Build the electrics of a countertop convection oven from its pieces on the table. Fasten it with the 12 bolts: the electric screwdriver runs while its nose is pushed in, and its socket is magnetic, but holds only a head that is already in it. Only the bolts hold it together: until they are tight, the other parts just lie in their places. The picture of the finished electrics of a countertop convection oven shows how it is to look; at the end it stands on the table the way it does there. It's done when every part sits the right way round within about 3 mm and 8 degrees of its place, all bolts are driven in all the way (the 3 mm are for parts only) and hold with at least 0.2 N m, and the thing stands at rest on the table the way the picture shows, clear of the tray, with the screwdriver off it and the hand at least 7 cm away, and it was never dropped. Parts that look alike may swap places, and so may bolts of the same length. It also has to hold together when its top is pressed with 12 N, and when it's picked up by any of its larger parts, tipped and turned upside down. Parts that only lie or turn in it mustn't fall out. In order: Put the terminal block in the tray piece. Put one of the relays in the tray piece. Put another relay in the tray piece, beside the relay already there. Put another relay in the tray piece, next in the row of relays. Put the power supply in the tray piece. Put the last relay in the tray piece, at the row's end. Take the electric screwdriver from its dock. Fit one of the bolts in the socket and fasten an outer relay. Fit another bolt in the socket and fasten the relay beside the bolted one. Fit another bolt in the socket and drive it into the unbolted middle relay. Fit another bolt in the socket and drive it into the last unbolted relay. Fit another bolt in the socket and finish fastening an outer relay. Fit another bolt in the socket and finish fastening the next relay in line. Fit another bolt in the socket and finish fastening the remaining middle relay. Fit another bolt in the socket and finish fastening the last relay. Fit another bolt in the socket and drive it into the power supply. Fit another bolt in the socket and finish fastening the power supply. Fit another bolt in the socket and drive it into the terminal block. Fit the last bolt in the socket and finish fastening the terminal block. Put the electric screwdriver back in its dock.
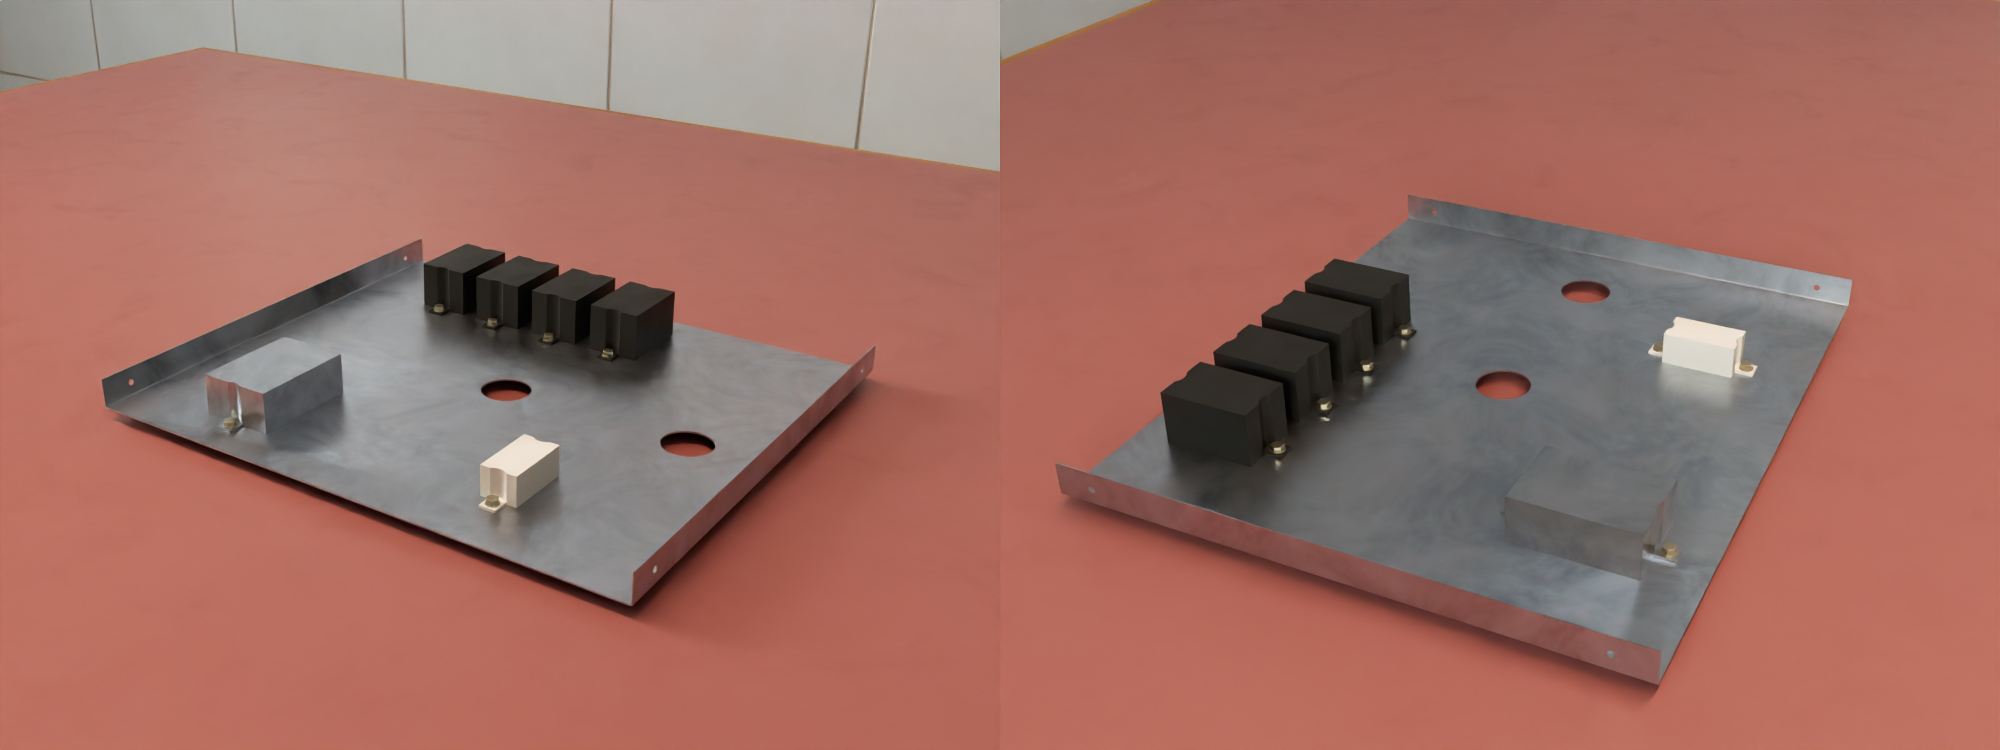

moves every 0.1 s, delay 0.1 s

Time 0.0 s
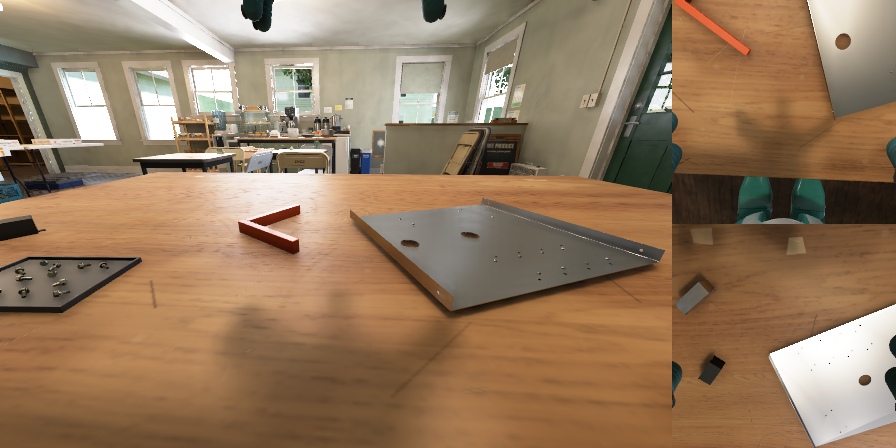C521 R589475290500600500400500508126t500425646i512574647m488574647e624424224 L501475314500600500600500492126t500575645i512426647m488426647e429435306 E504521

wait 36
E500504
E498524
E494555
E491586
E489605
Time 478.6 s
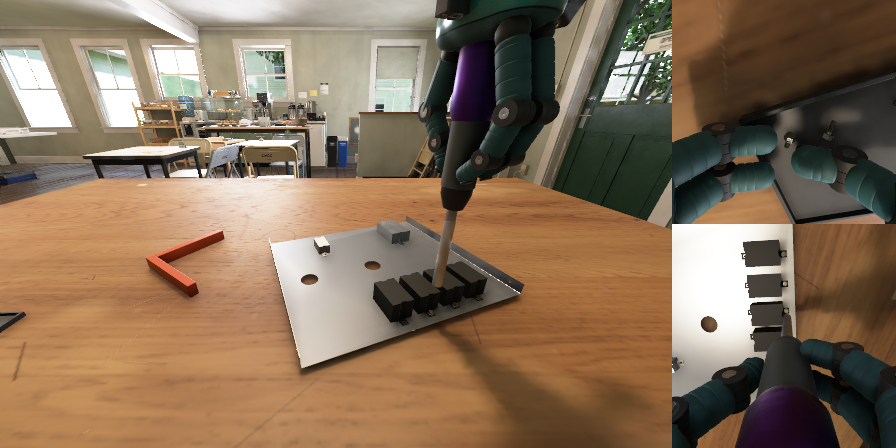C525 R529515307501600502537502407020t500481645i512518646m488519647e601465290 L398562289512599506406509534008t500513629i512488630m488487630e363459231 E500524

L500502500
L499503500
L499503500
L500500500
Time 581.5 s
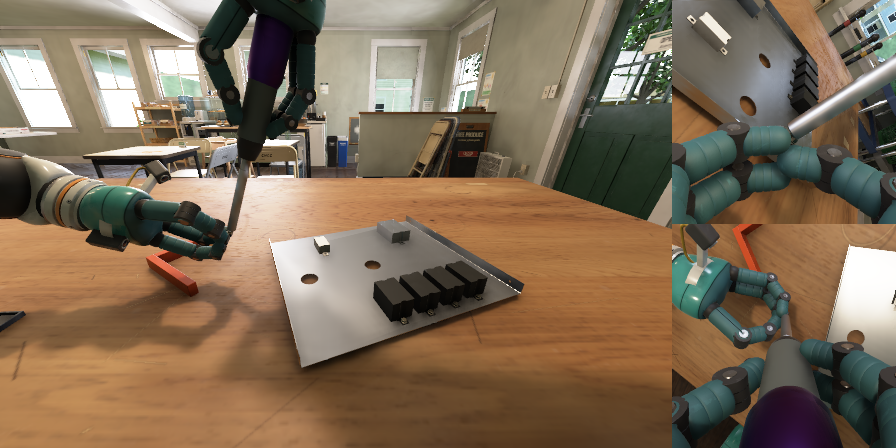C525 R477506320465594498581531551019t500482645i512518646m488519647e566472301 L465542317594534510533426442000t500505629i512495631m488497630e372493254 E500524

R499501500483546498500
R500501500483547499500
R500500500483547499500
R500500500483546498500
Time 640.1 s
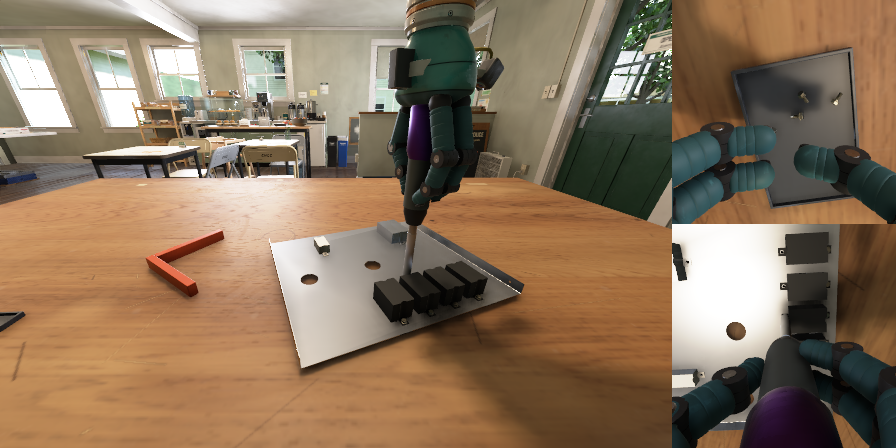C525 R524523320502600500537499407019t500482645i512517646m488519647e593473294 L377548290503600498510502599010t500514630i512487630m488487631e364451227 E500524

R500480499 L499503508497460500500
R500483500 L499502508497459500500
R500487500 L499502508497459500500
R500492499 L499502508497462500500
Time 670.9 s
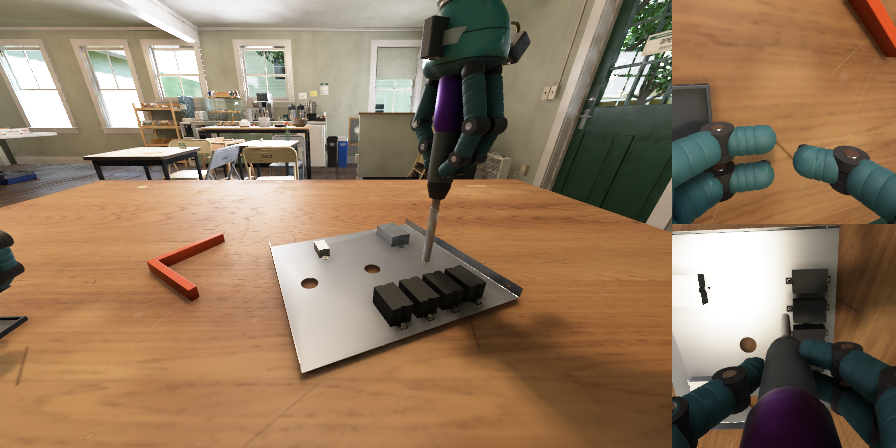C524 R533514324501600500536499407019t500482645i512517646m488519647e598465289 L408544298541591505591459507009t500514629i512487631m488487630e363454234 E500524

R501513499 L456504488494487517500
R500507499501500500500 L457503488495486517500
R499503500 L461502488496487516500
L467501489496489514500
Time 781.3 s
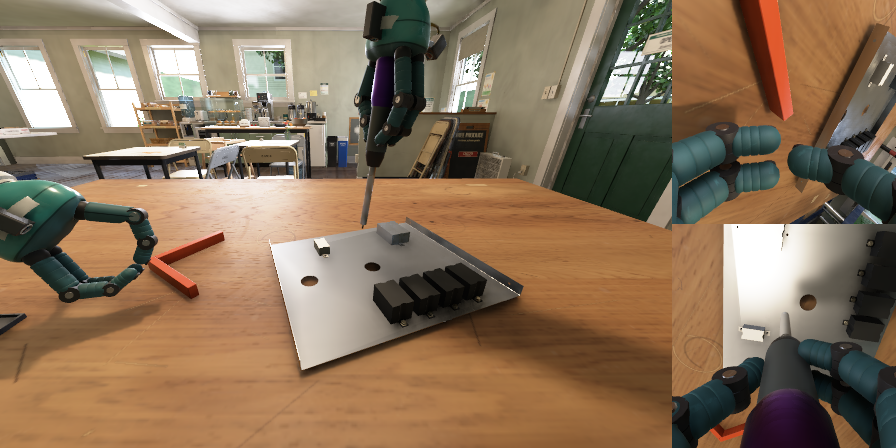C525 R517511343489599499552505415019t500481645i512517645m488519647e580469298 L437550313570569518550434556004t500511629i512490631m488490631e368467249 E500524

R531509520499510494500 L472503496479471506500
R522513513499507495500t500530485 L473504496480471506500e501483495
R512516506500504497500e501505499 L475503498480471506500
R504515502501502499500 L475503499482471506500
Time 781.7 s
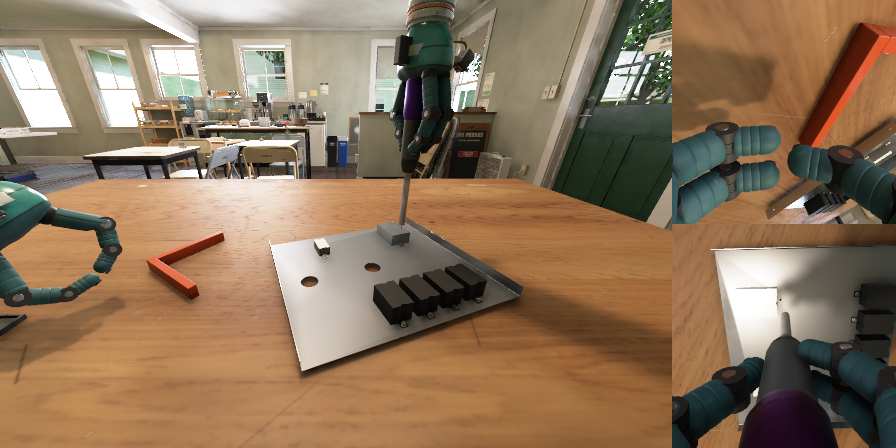C524 R531511350498600497537498407019t500481645i512517645m488519647e581463296 L425547311557580519525461589004t500511629i512490631m488490631e367455246 E500524

R502523499 L475507496483470505500e501493497
R499504502 L475498501486468505500
R499506499 L475504498486466505500
R499505499i500477489 L475505497487466505500
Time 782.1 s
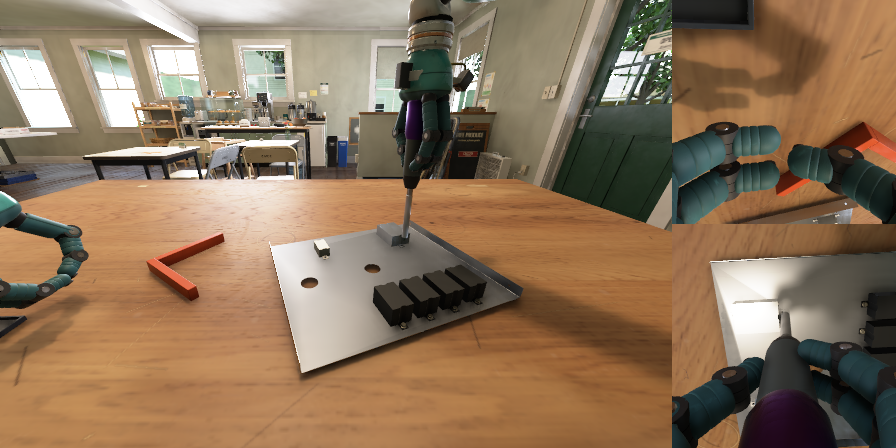C524 R532518351499600499535499406019t500481645i512517645m488519647e582467296 L414549311541589520484485598004t500511629i512490631m488490631e367451244 E500524

L475503497488467505500
L475503496490467505500
L475503496493466505500
L474503496494465505500
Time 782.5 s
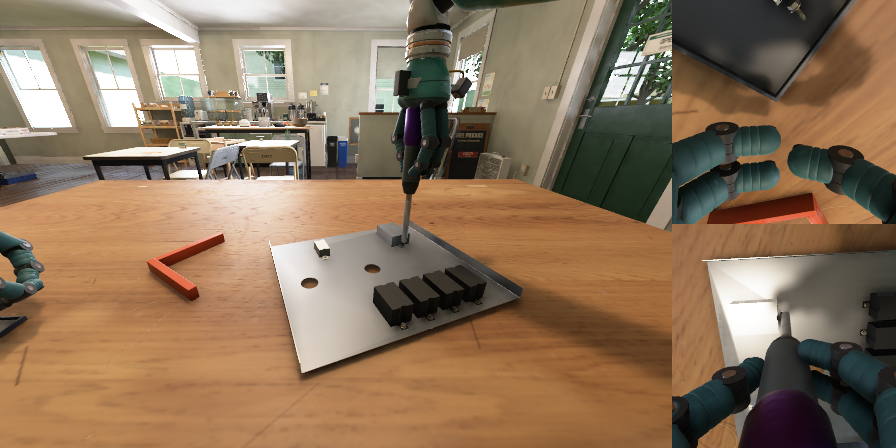C524 R532519351499600498535499407019t500481645i512517645m488519647e582468296 L403551309524595520439498580004t500511629i512490631m488490631e367449243 E500524

L474503497494465505500
L478505498496471505500
L484508499497479504500
L491510499498489502500
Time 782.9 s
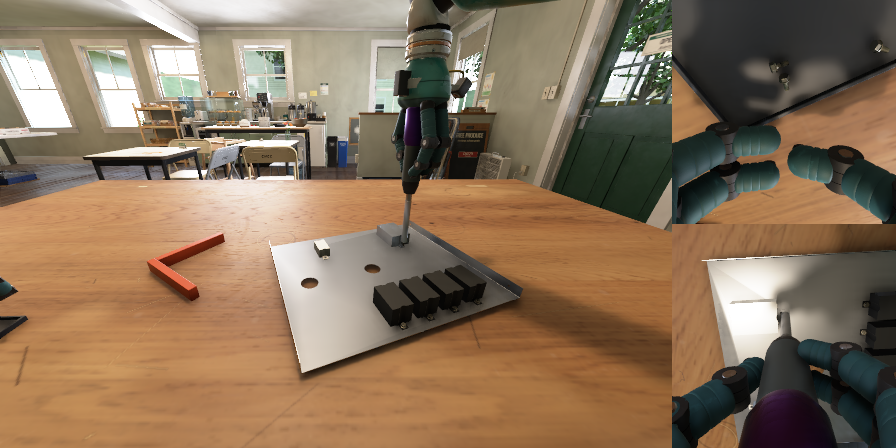C524 R532519351499600498535499407019t500481645i512517645m488519647e582468296 L392553308507598520409498542004t500511629i512490631m488490631e367449242 E500524

L496511498
L499509498500499500500
L500506499
L499503499
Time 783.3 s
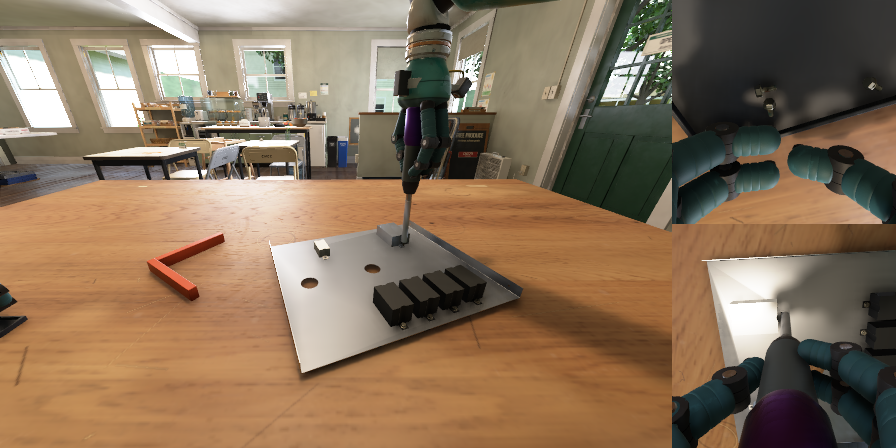C524 R532519351499600498535499407019t500481645i512517645m488519647e582468296 L389557307503598519406497533004t500511629i512490631m488490631e367450244 E500524

L499502497
L499501496
L499501495
L498500495
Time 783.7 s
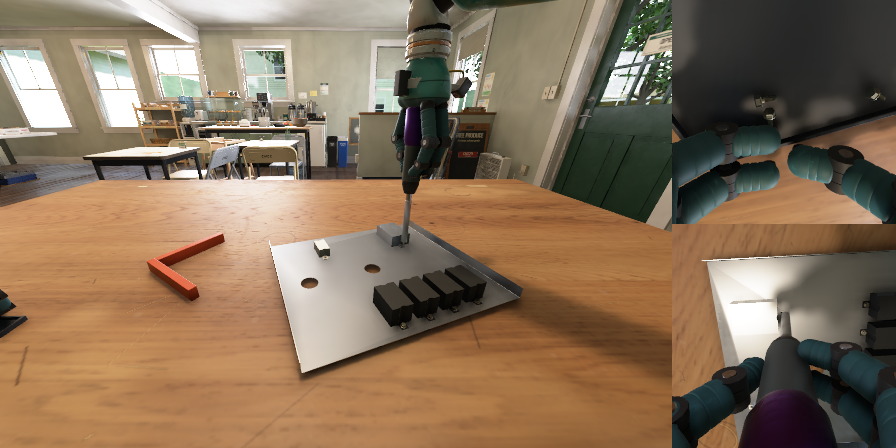C524 R532519351499600498535499407019t500481645i512517645m488519647e582468296 L389558306503598519405497532004t500511629i512490631m488490631e367450244 E500524

L498500494
L498500495
L499500495
L498499495
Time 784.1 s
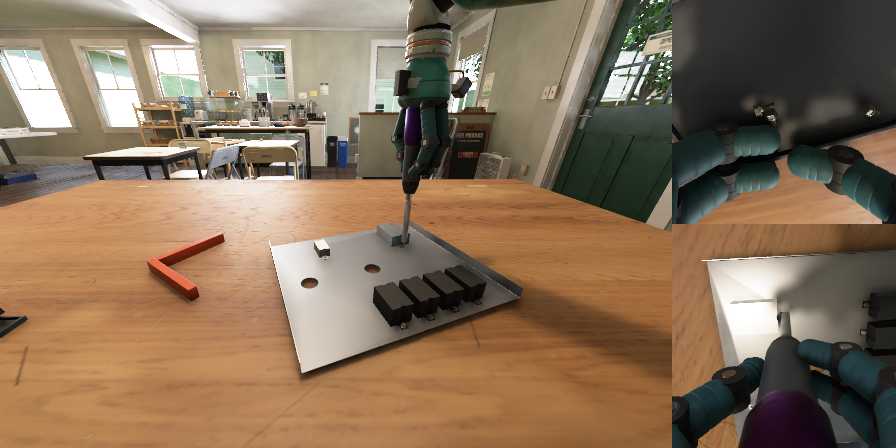C524 R532519351499600498535499407019t500481645i512517645m488519647e582468296 L388558304503598519405497532004t500511629i512490631m488490631e366450242 E500524

L498499496
L499498497
L500496499t500501500m500499500
L501490500498500500500
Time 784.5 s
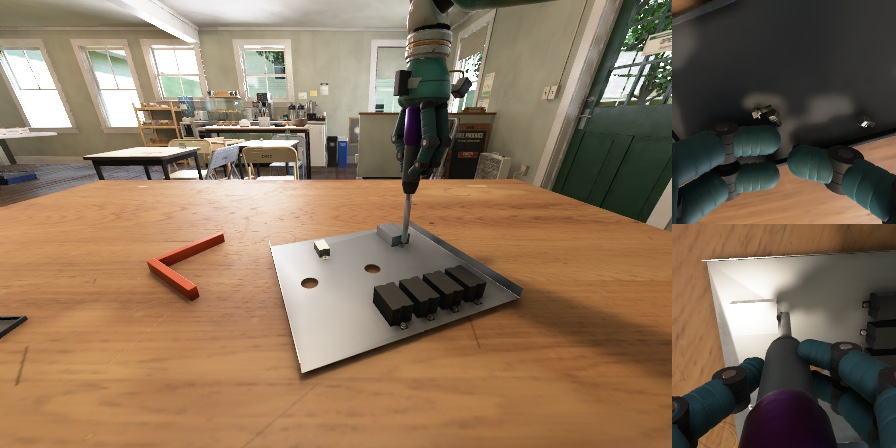C524 R532519351499600498535499407019t500481645i512517645m488519647e582468296 L387558302503598519405497532004t500511629i512490631m488490631e366450240 E500524

L502485499496500500500t500502501i500498500m500498500
L502480498492500501500
L503476497489500502500t500502500i500497500m500498500
L504479498489500502500t500502500
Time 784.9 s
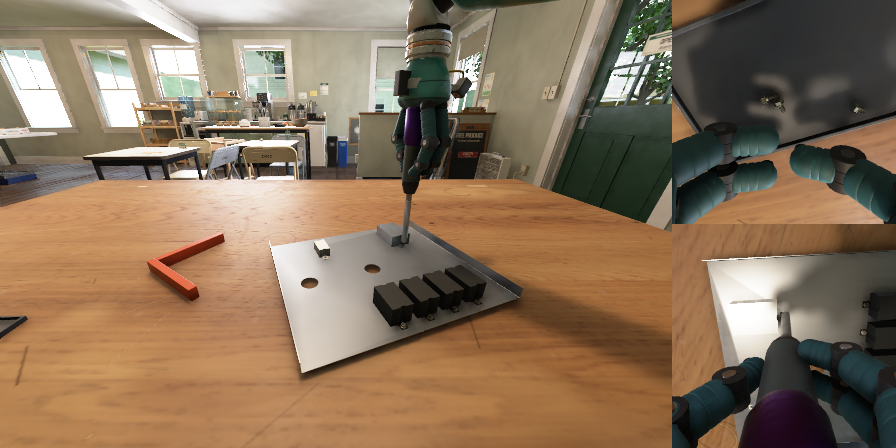C524 R532519351499600498535499407019t500481645i512517645m488519647e582468296 L388552302502599512405498533007t500512630i512489631m488489631e366448238 E500524

L503485498491500502500i500499500
L502492499495500501500
hold
hold
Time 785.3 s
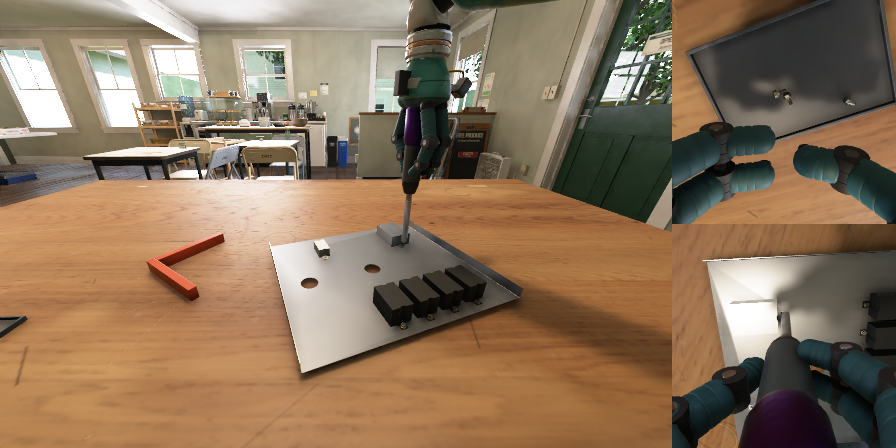C524 R532519351499600498535499407019t500481645i512517645m488519647e582468296 L389545301500600500406500533010t500514629i512487631m488487631e367447241 E500524

hold
hold
hold
hold
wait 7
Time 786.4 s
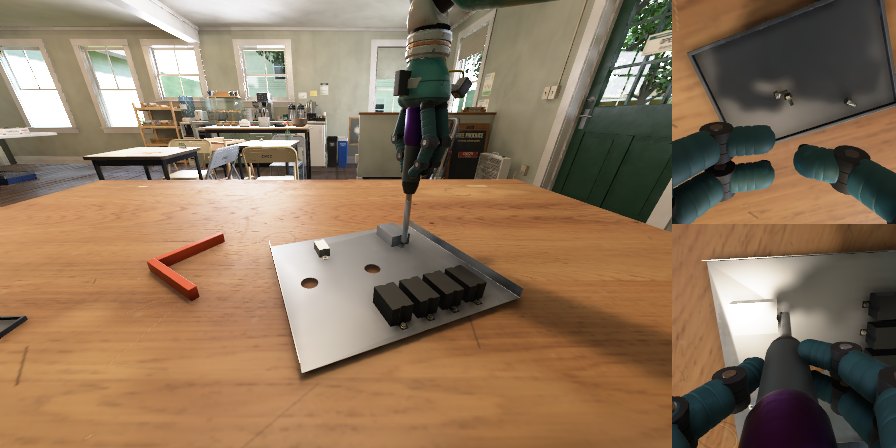C524 R532519351499600498535499407019t500481645i512517645m488519647e582468296 L389545301500600500406500533010t500514629i512487631m488487631e367447241 E500524

hold
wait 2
Ri500477490
hold
hold
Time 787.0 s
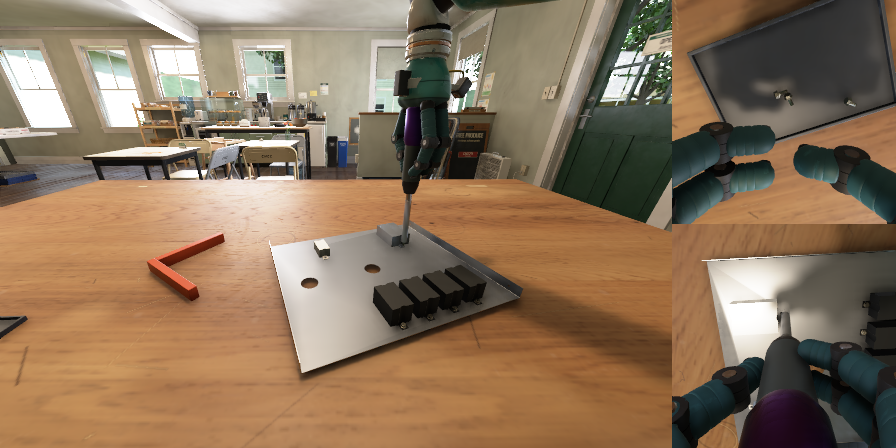C524 R532519351499600498535499407019t500481645i512517645m488519647e582468296 L389545301500600500406500533010t500514629i512487631m488487631e367447241 E500524

hold
hold
hold
hold
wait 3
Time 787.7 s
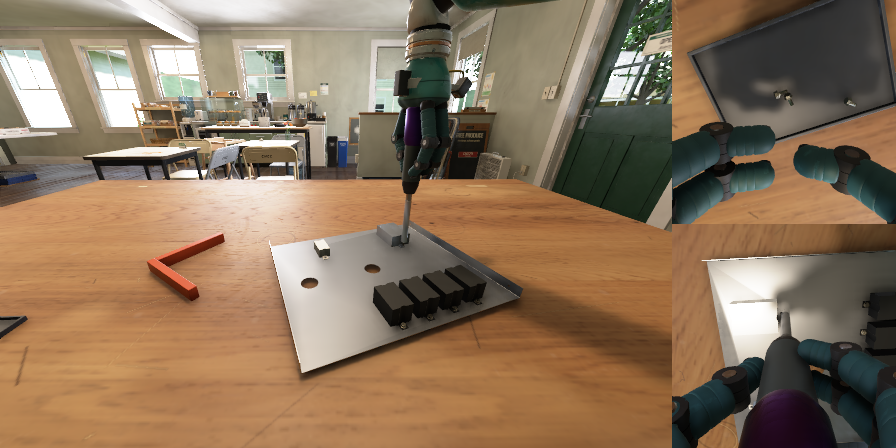C524 R532519351499600498535499407019t500481645i512517645m488519647e582468296 L389545301500600500406500533010t500514629i512487631m488487631e367447241 E500524

hold
hold
hold
hold
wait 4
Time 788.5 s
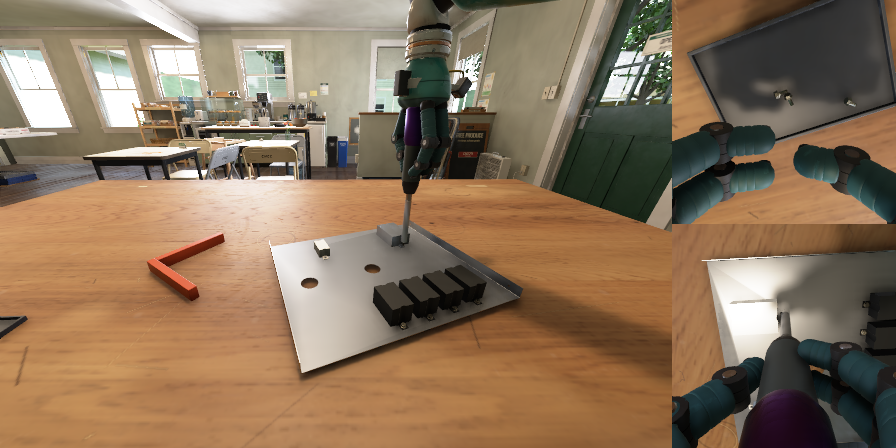C524 R532519351499600498535499407019t500481645i512517645m488519647e582468296 L389545301500600500406500533010t500514629i512487631m488487631e367447241 E500524

hold
hold
hold
hold
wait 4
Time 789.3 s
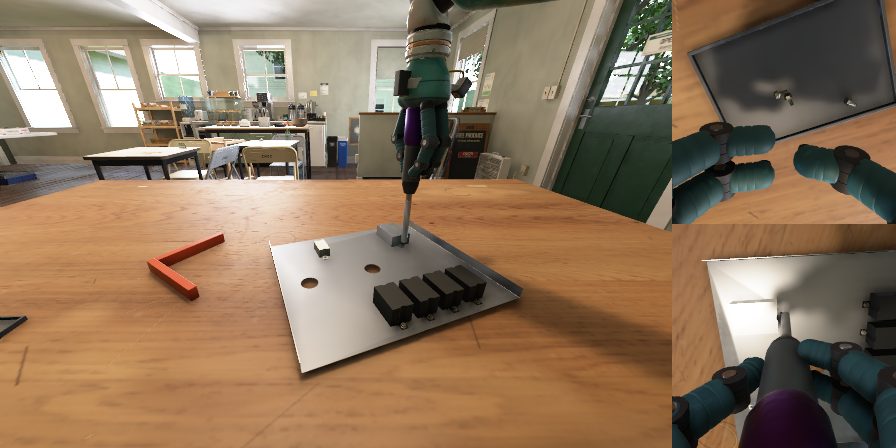C524 R532519351499600498535499407019t500481645i512517645m488519647e582468296 L389545301500600500406500533010t500514629i512487631m488487631e367447241 E500524

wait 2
L500499500500503500500
L499499499500506500500
L499500499500513500500
L500500498500522500500
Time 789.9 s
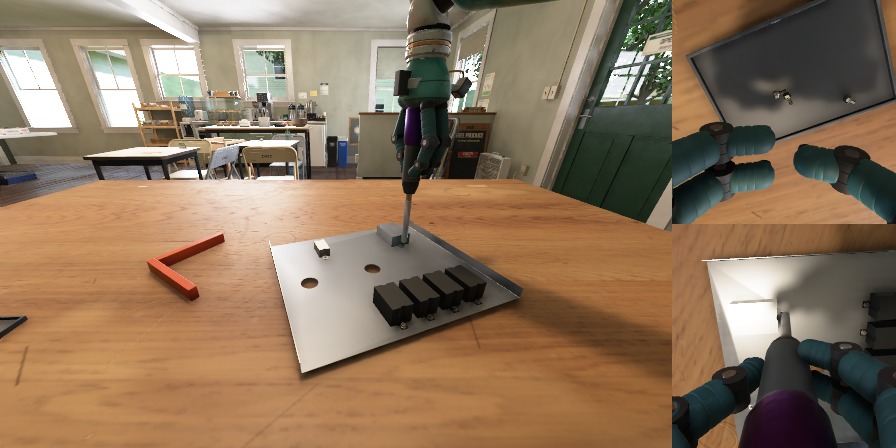C524 R532519351499600498535499407019t500481645i512517645m488519647e582468296 L389545301500600500407500537010t500514629i512487631m488487631e367447241 E500524

L500500498500530500500
L499500498500536500500
Ri500478490 L498500498500539500500
L498501498500540500500
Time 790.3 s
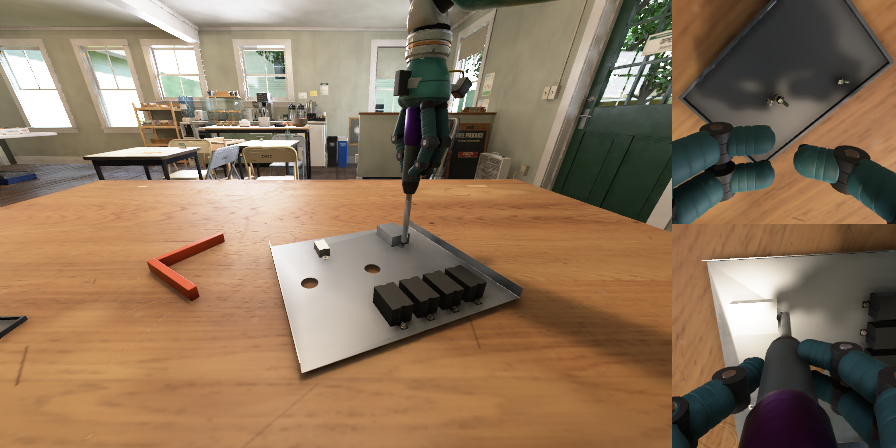C524 R532519351499600498535499407019t500481645i512517645m488519647e582468296 L389545300500600500431500572010t500514629i512487631m488487631e366447240 E500524

L498501499500540500500e501498501
L498500499500540500500
L499499499500539500500
L499501498500539500500
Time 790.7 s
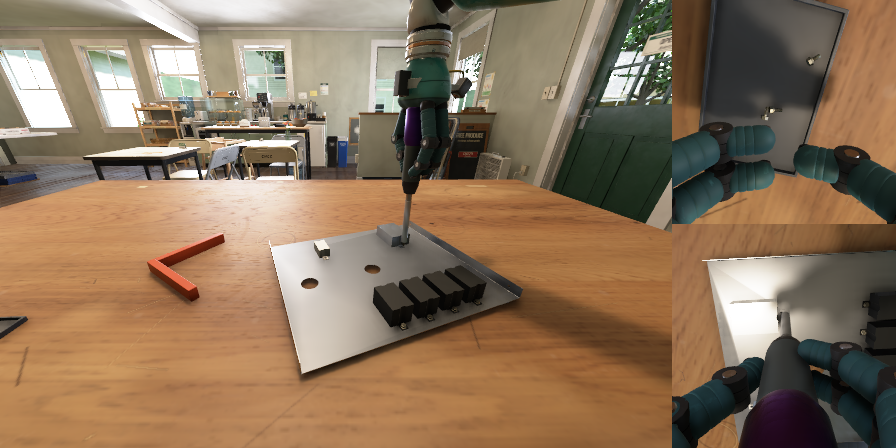C524 R532519351499600498535499407019t500481645i512517645m488519647e582468296 L388545299500600500484500599010t500514629i512487631m488487631e366447239 E500524

L499500499500539500500
L498501498500541500500
L498501498500541500500
Rt500530484 L498500498500539500500
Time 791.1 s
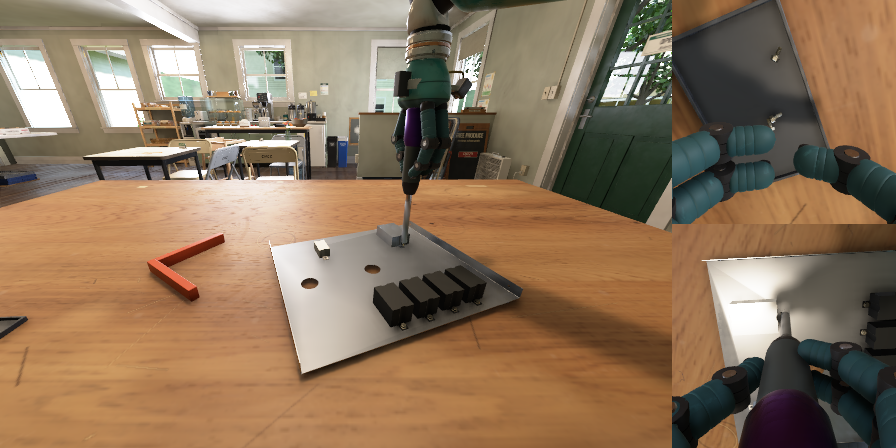C524 R532519351499600498535499407019t500481645i512517645m488519647e582468296 L387545298500600500542500591010t500514629i512487631m488487631e366448239 E500524

L498500498500539500500
L498501498500539500500
L499501498500540500500
L499501498500540500500e501497499
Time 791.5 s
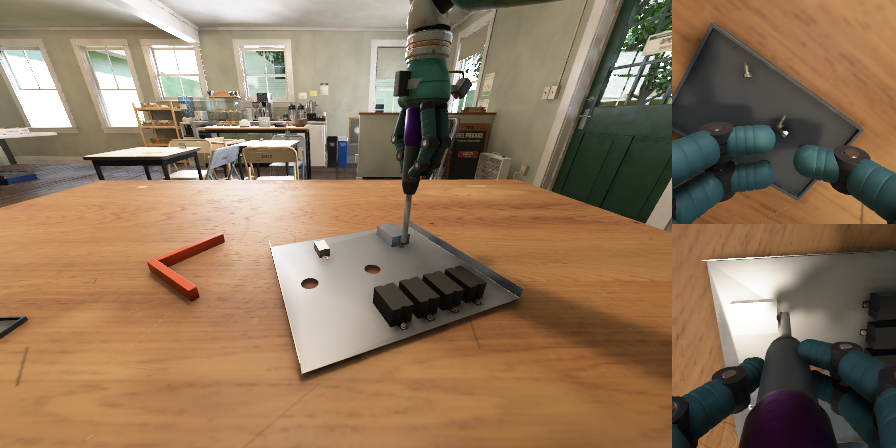C524 R532519351499600498535499407019t500481645i512517645m488519647e582468296 L387546298500600500586500552010t500514629i512487631m488487631e366448238 E500524

L499500499501540500500
L499500500501540500500
L498501498500539500500
L498501498500539500500
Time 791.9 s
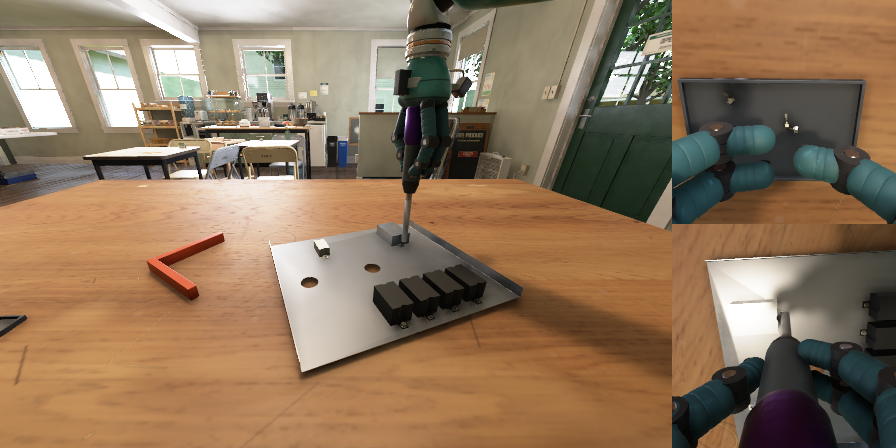C524 R532519351499600498535499407019t500481645i512517645m488519647e582468296 L386545297500600500600500494010t500514629i512487631m488487631e366447237 E500524

L498500498500540500500
L498500498500540500500
L499500497500540500500
L499500498500540500500
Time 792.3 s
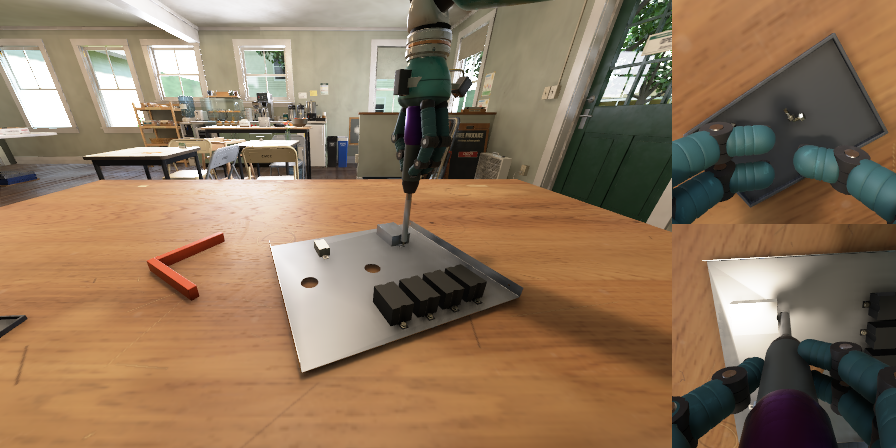C524 R532519351499600498535499407019t500481645i512517645m488519647e582468296 L385546296501600500579500439010t500514629i512487631m488487631e365447236 E500524

L498500499500537500500
L498499500500533500500
L499499500500525500500
L500500499500517500500
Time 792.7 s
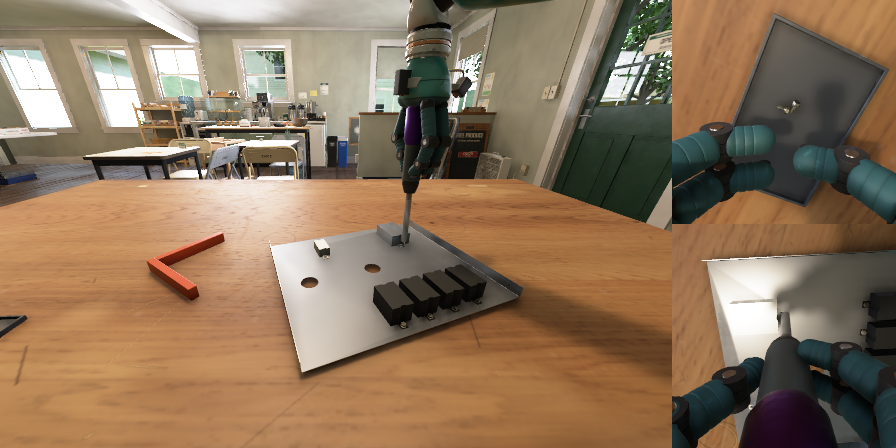C524 R532519351499600498535499407019t500481645i512517645m488519647e582468296 L385546296501600500535500406010t500514629i512487631m488487631e365448235 E500524

L500501499500509500500
hold
hold
hold
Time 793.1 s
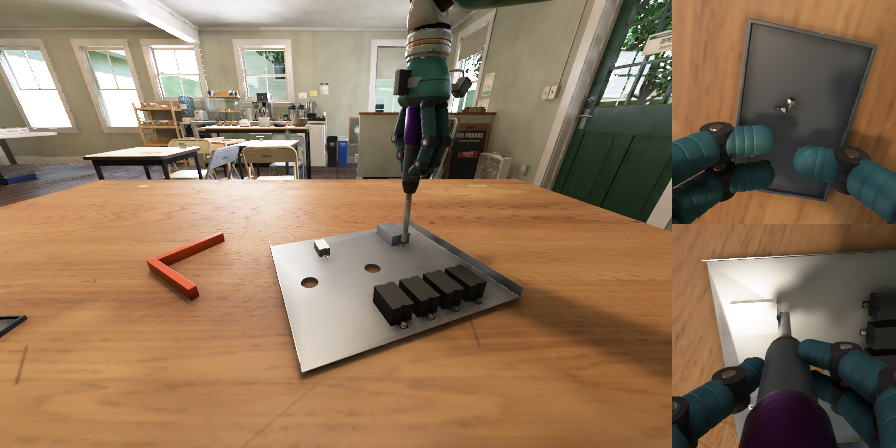C524 R532519351499600498535499407019t500481645i512517645m488519647e582468296 L385546296501600500519500402010t500514629i512487631m488487631e365448235 E500524

hold
hold
hold
hold
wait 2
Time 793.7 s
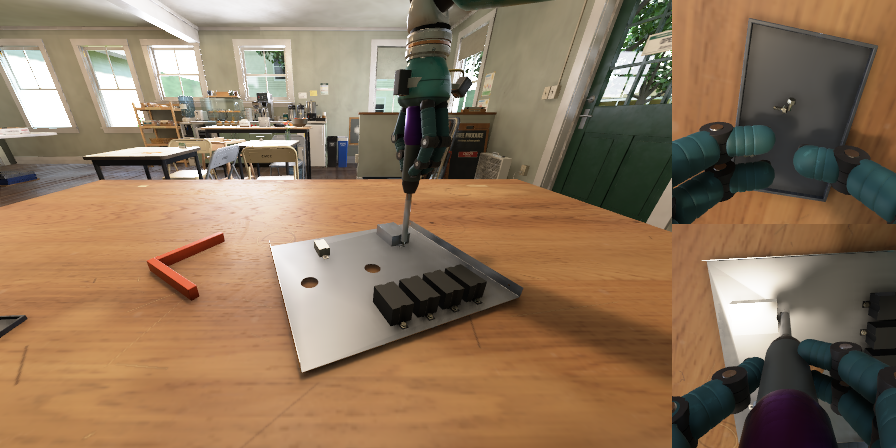C524 R532519351499600498535499407019t500481645i512517645m488519647e582468296 L385546296501600500520500402010t500514629i512487631m488487631e365448235 E500524

hold
hold
hold
hold
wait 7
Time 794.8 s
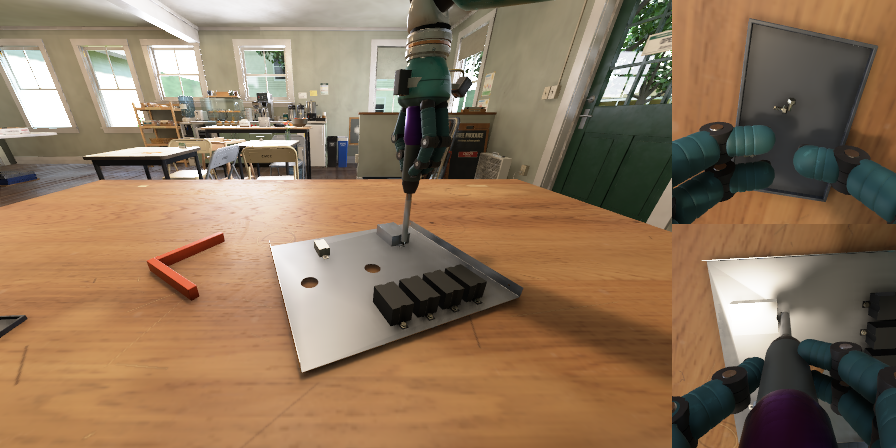C524 R532519351499600498535499407019t500481645i512517645m488519647e582468296 L385546296501600500520500402010t500514629i512487631m488487631e365448235 E500524

hold
hold
hold
hold
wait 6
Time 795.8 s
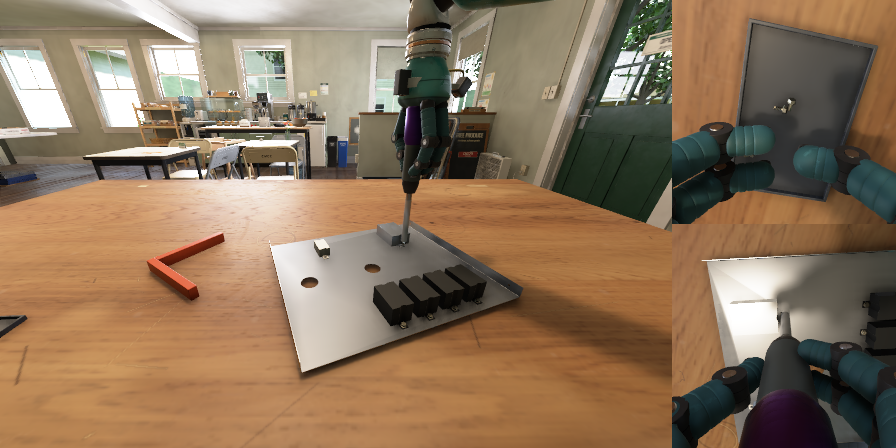C524 R532519351499600498535499407019t500481645i512517645m488519647e582468296 L385546296501600500520500402010t500514629i512487631m488487631e365448235 E500524

hold
hold
hold
hold
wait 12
